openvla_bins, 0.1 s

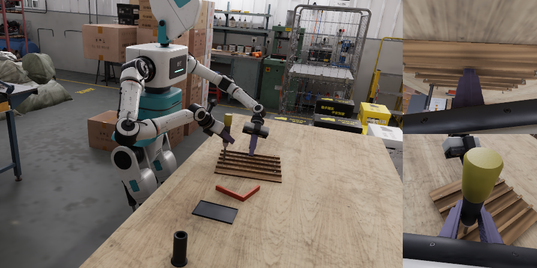R 127 25 1541, 57 44 70, 64 30 -71, 30. L 247 101 1659, -24 86 -45, 96 26 -1, 0. Base. Camera 678, 7 -94 -35

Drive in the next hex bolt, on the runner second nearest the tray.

128 129 129 128 128 128 0 128 128 128 128 128 128 0 128 128 128
